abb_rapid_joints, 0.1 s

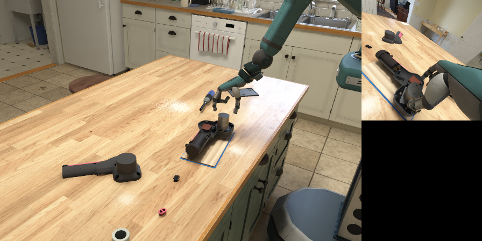R joints -39 47 110 -17 25, 492 383 117, -9 25 -96, 94 33 0, 43, tips 16 7 124, 15 86 125, 6 43 74. Torso joints 698. Base. Camera 85 1429 653, 44 -76 -47, -85 -52 4
MoveAbsJ [-38.8,47.1,110.1,-16.9,24.6], vmax, fine, tool0;
g_MoveTo 42.9;
Set_thumb [15.6,6.8,124.3];
Set_index [15.1,86.2,125.4];
Set_middle [6.0,43.1,73.7];
Set_torso [697.8];
Set_base [0.0,0.0,0.0];

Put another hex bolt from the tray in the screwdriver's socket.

MoveAbsJ [-38.7,46.3,110.3,-16.2,24.6], vmax, fine, tool0;
g_MoveTo 42.8;
Set_thumb [15.6,6.3,124.2];
Set_index [15.0,86.0,125.4];
Set_middle [6.1,43.1,73.9];
